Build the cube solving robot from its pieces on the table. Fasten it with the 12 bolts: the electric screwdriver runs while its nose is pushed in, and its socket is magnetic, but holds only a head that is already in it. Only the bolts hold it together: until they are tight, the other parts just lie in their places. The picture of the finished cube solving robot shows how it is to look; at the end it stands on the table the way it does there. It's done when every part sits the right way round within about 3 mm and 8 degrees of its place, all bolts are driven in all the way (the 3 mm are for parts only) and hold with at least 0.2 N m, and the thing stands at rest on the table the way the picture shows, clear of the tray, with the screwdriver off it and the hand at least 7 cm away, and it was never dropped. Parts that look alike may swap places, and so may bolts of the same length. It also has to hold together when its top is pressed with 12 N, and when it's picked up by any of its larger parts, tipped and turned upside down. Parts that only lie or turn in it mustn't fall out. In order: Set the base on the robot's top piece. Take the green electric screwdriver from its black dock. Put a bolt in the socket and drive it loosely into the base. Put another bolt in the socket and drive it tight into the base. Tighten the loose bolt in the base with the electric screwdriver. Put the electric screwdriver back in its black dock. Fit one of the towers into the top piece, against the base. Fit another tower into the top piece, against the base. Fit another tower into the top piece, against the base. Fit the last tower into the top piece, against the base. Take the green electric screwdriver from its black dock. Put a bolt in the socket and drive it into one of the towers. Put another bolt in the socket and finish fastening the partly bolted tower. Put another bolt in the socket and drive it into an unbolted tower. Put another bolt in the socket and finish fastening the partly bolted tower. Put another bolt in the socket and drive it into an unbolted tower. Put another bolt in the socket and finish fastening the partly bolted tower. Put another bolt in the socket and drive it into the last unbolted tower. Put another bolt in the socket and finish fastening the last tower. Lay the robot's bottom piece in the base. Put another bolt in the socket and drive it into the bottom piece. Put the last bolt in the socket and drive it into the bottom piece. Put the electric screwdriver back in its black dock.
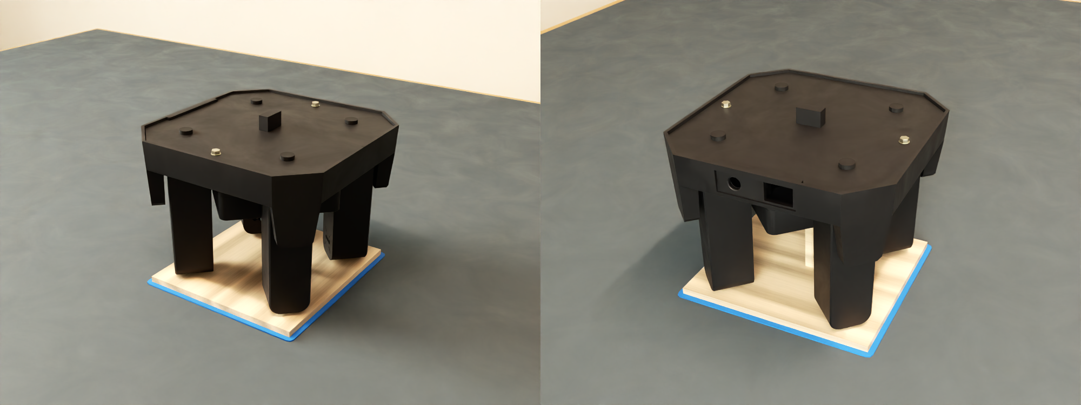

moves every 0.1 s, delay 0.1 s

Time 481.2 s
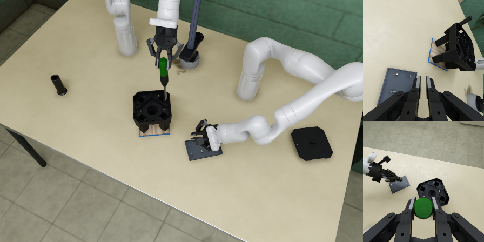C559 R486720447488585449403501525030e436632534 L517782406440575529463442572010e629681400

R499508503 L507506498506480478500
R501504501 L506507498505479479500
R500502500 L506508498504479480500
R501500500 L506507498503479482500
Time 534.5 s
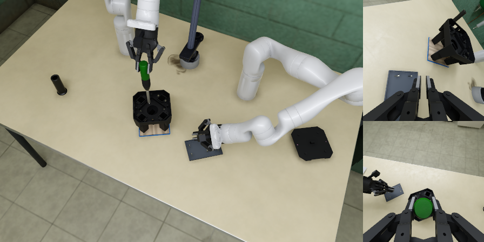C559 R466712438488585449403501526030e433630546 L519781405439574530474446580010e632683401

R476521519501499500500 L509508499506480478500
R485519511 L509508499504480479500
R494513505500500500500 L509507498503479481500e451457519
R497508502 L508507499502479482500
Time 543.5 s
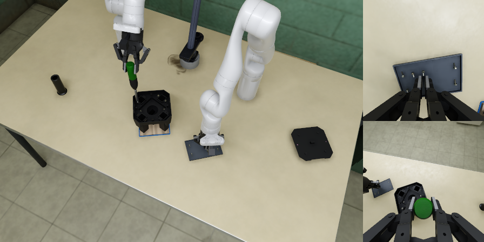C559 R457723445488585449403501525030e434630553 L531799404500600500400500497005e556648425

hold
hold
hold
hold
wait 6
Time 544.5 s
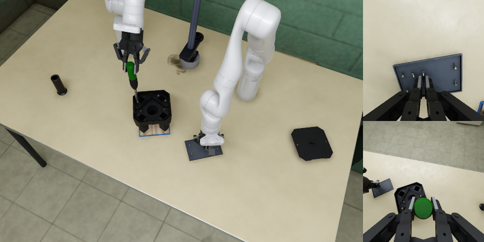C559 R457723445488585449403501525030e434630553 L531799404500600500400500497005e556648425

L500500500500499500500
L499503501500491500500
L499506501500484500500
R500501500 L500507501500488500500
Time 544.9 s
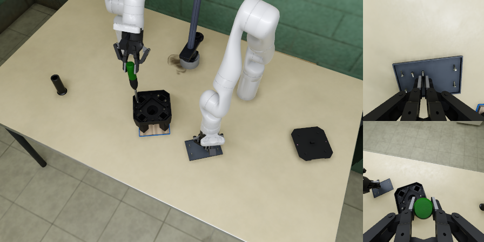C559 R457723445488585449403501525030e434630553 L530800404500600500401500485005e554649426

R500502500 L500505500500495500500
R500503500 L500504500
R500503500 L500504500
R500503501
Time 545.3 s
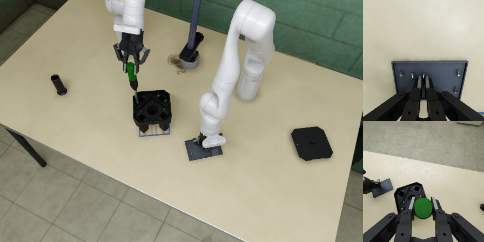C559 R457725445488585449403501525030e434630553 L530802404500600500402500480005e553650424

hold
hold
R500499500
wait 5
R500501500
R500503500
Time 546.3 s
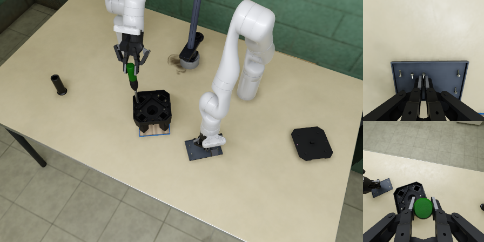C559 R457725445488585449403501525030e434630553 L530802404500600500402500480004e553650425

R500506500
R500506500
R500507501
R500507501
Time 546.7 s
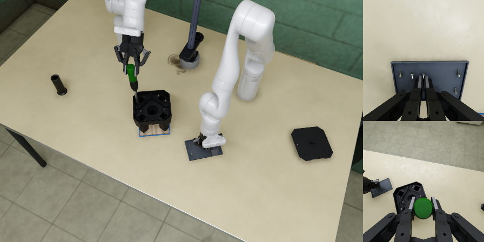C559 R457727445488585449403501525030e434630552 L530802404500600500402500480004e553650424

hold
R499506501
hold
R499506501
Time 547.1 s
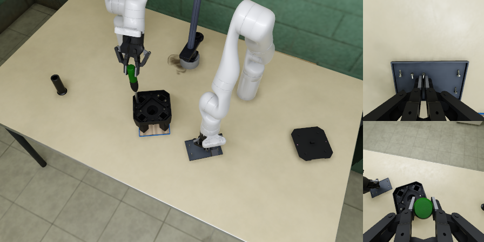C559 R457727445488585449403501525030e434630551 L530802404500600500402500480004e553650424

hold
R499506500
hold
R499506500
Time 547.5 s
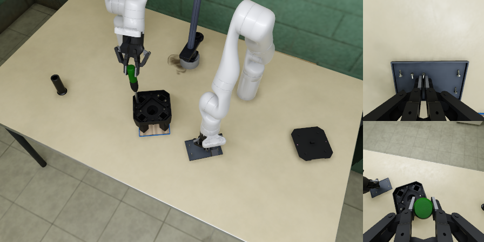C559 R457727445488585449403501525030e433630551 L530802404500600500402500480004e553650424

R499506501
hold
R500506501
hold
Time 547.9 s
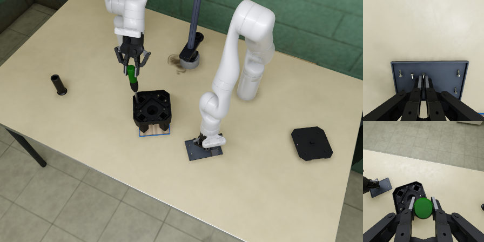C559 R457728445488585449403501525030e433630551 L530802404500600500402500480004e553650424

hold
R499507501
hold
hold
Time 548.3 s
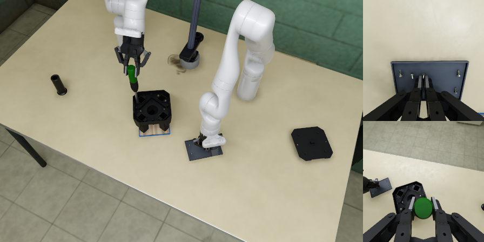C559 R457728445488585449403501525030e433630551 L530802404500600500402500480004e553650424

hold
hold
hold
hold
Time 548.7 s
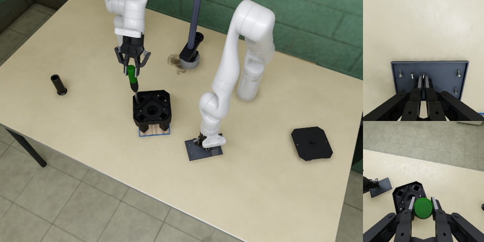C559 R457728445488585449403501525030e433630551 L530802404500600500402500480004e553650424

hold
hold
R499506500
hold
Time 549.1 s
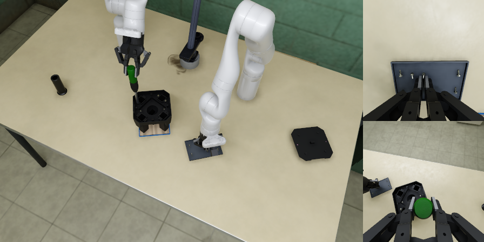C559 R457728445488585449403501525030e433630551 L530802404500600500402500480004e553650424

hold
R499507501
hold
hold
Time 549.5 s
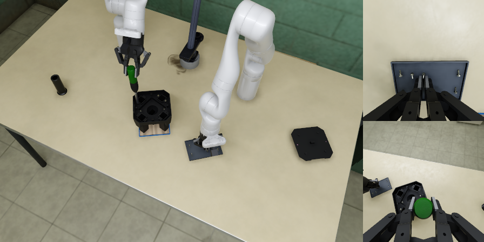C559 R457728445488585449403501525030e433630551 L530802404500600500402500480004e553650424

R499506501
hold
hold
hold
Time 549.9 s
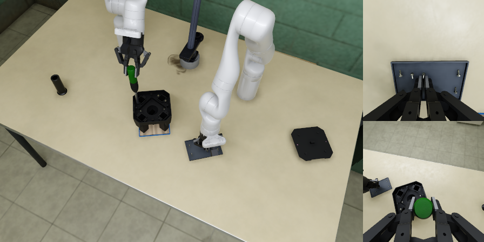C559 R457728445488585449403501525030e433630551 L530802404500600500402500480004e553650424

hold
hold
R500507500
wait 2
R499507501
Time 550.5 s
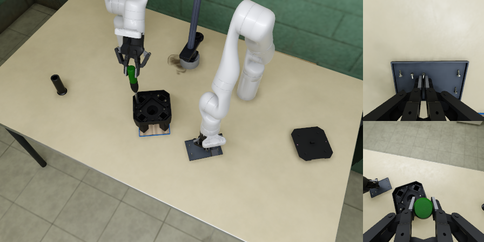C559 R457728445488585449403501525030e433630550 L530802404500600500402500480004e553650424

hold
hold
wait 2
L500500499500500500495
R499505501
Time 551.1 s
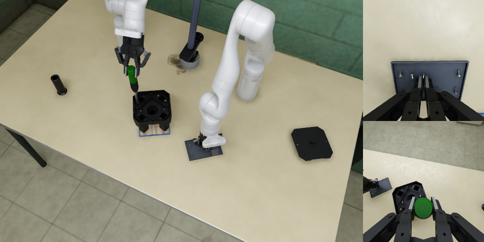C559 R457728445488585449403501525030e433630550 L530802404500600500402500480004e553650424

R499503501
R499502501
R500500500
R500497501
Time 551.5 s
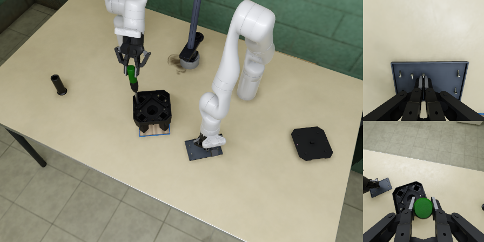C559 R457728445488585449403501525030e434630551 L530802404500600500402500480002e553650424

R500493501
R500492501
R500492500
hold
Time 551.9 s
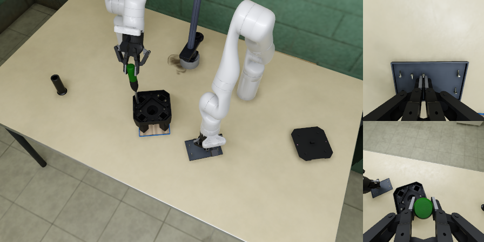C559 R457725445488585449403501525030e434630553 L530802404500600500402500480002e553650424

hold
hold
hold
hold
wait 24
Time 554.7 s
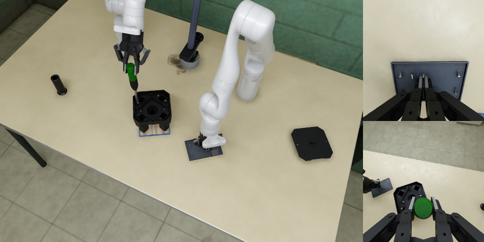C559 R457725445488585449403501525030e434630553 L530802404500600500402500480002e553650424

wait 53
R501497500 L500499501
R501492499 L500496501
R505485495 L499490500500501500500
R511480491 L499485500500503501500
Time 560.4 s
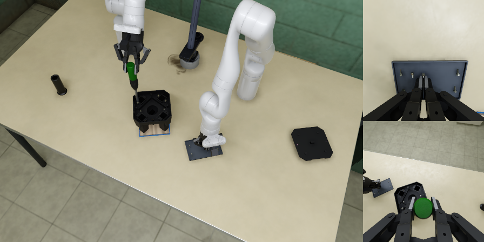C559 R457722445488585449403501525030e434630553 L530800404500600500402500481002e554649426

R520477484500501500500 L498483500501506503500
R527475477500502500500 L496483501503509506500
R534478472500502500500 L495487501503513508500
R539484470500502500500 L495491501504516510500
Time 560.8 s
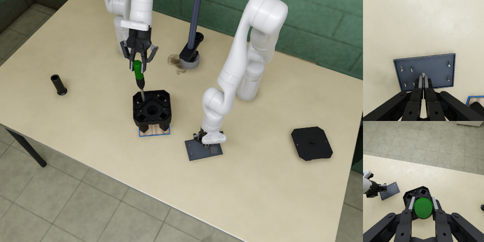C559 R468712436487586450404501527030e432631538 L529793404493600503400493494002e564645427

R541491468499502500500 L495494501504518511500
R540496468499503501500 L494495500503518512500
R539502468 L494495501502518513500
R539506469499502500500 L494495501501518514500
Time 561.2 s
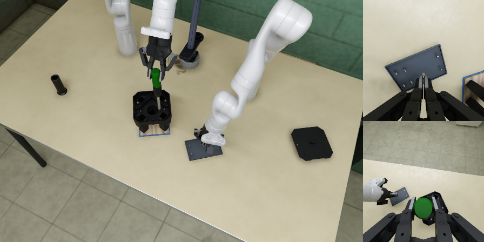C559 R485710422485586451405501531030e439638513 L526791405479597510405477521002e580648420

R534511472 L494495501501519514500
R527514478 L493495501500520515500
R518514485499500500500 L492495501499520517500
R511511491 L492496501498520518500
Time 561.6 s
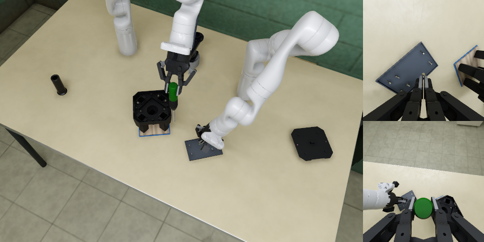C559 R498717412484585450405501532030e449645500 L523788405461590519425457550002e599655412

R505506496 L491495501497521519500
R501502499 L491494502496521520500
L491494502494521521500
L490494502493521523500e554559480
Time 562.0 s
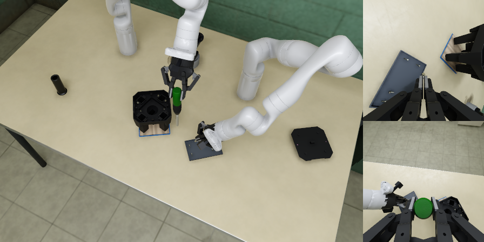C559 R499718411484585450405501532030e449646499 L520786406446580526454446570002e621671404

L489494502492520523500
L490495501491518523500
L490495502491517523500
L490494502490516524500
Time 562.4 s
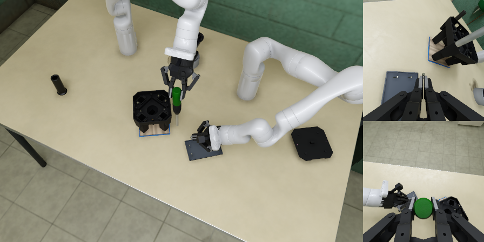C559 R499718411484585450405501532030e449646499 L516783407430563534495448585002e640698398

L490493502488515524500
L490494503487513525500
L490495502487512525500
L490495503487511525500
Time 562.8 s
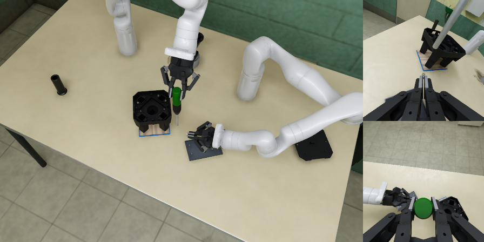C559 R499718411484585450405501532030e449646499 L512781408418542540529470591002e650729397

L489493503487509522500
L486490505489506519500
L485489506492504514500
L485491507496502508500
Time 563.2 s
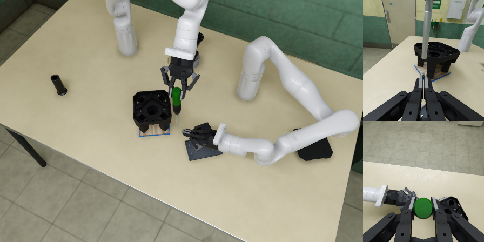C559 R499718411484585450405501532030e449646499 L506777409413525543543496590002e650752399

L488493505498501504500
L493495503
L497497501
R500499500 L498499502
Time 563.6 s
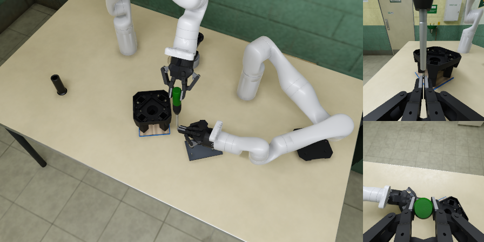C559 R499718411484585450405501532030e449646499 L502775411413522543544499590002e648753397

hold
L500500501
hold
hold
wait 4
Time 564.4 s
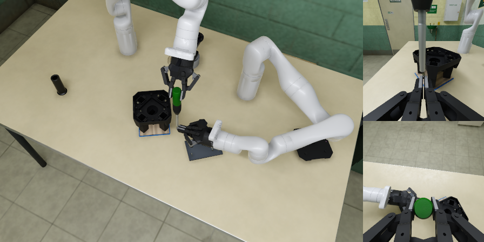C559 R499718411484585450405501532030e449646499 L502774411413522543544499590002e647753397

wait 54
L499499500
hold
L499499500
L499498499
L499497499
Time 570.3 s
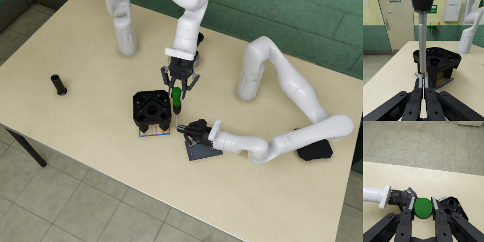C559 R499718411484585450405501532030e449646499 L502774411413522543544499590002e647753397

L499497499
L499497500
L500497500
L500497500
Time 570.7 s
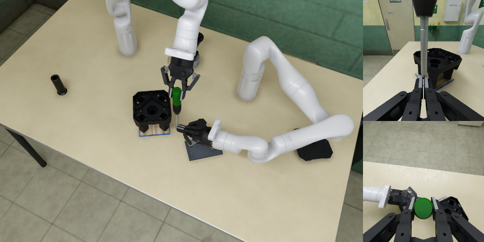C559 R499718411484585450405501532030e449646499 L501773411413522543544499590002e647752396

hold
L500499500
hold
hold
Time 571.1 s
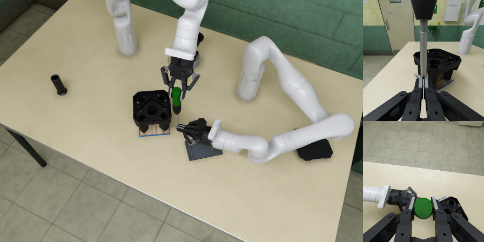C559 R499718411484585450405501532030e449646499 L502772411413522543544499590002e647751396

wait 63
L500500500500500500514
L500500500500500500504
hold
hold
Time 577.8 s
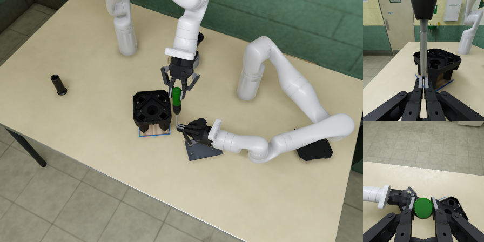C559 R499718411484585450405501532030e449646499 L502772411413522543544499590021e647751396

L501500499
L504500498
L509501496501500499500
L514503494502500498500
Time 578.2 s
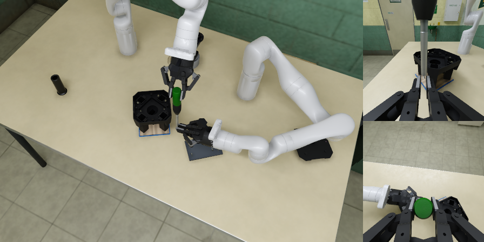C559 R499718411484585450405501532030e449646499 L503772410413523544544499590010e648751397

R499497502 L517504493504498493500e511488507
R496493504 L519505493507496487500
R490487511 L517504495510494482500
R482482520500499500500 L515505495513492478500
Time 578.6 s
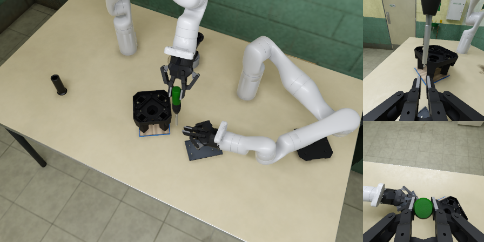C559 R497716412484585450405501532030e448644502 L510774408415531542539486591010e652739399

R475481529500498500500 L512505497514490476500
R470483536500498500500 L511506498514488475500
R466490541501498500500 L511506498513487475500
R465497544501497500500 L511507498513486476500
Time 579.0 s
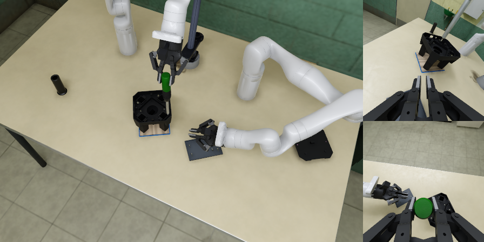C559 R486709426485585449404501530030e437635520 L516776406423552537514456589010e647708399

R464504544 L511507498512484476500
R466510543501498500500 L511507498510483476500
R469515538 L511507499509482477500
R474520532500499500500 L511507500509481478500
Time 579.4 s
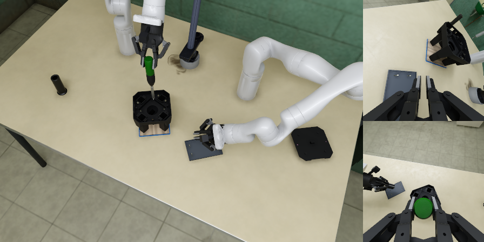C559 R471712444487585449403501526030e433630548 L520779406436571531475443578010e633680404

R481521523 L511507499507480478500
R489518513 L511507500506479478500
R495513506 L511507499505478480500
R498507503 L510507499504478481500
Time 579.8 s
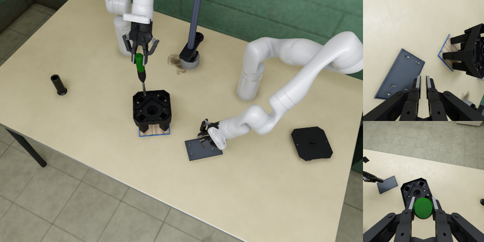C559 R464721452488585449403501526030e435630558 L525783405453585523436449558010e613659412

R499503501 L508508500503479482500e441465523
L508507499501480483500e438469526
R500500500 L508506498500480484503
L508505500499480485500e447481525
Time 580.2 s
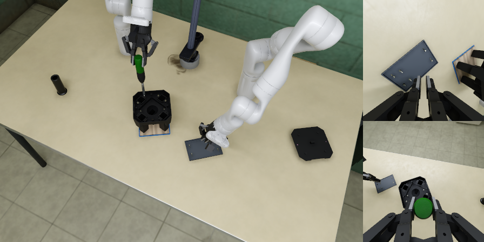C559 R464723453488585449403501526030e435630558 L529786405472595514409470527010e590647421

R500500500500499500500 L507505500499481486500e447485526
L506505499498482487495e449489525
L507506500497483488500
L507507501497484489500e460497518
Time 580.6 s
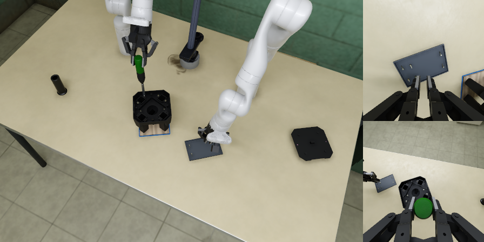C559 R464723453488585449403501525030e435630558 L531788404486599507401485504013e570643430

L507510501497485490500
L506514500497488491500
L506518501498491493500
L506518501499495496500
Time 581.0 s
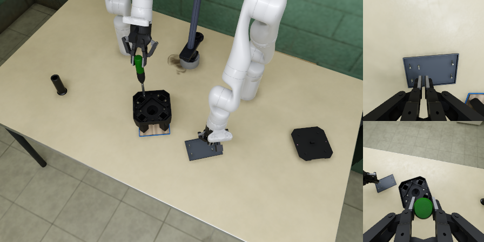C559 R464723453488585449403501525030e435630558 L534793404498600501401498483005e557644433

L504515501499498498500
L502510500
L501506500
L500503500
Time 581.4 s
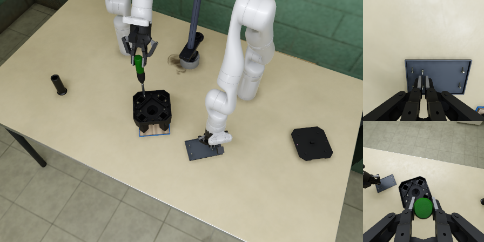C559 R464723453488585449403501525030e435630558 L536799404500600500402500479005e553647430

hold
hold
L500500501
hold
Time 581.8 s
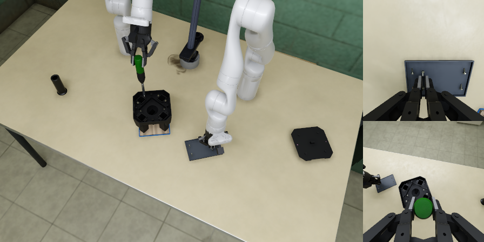C559 R464723453488585449403501525030e435630558 L536799405500600500402500480005e553647430

hold
hold
hold
hold
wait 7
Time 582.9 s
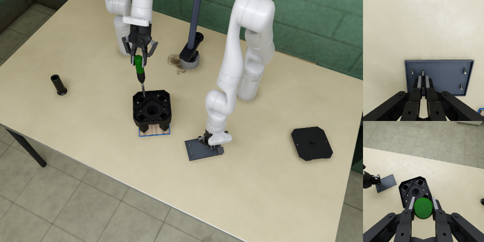C559 R464723453488585449403501525030e435630558 L536799405500600500402500480005e553647430

hold
hold
hold
hold
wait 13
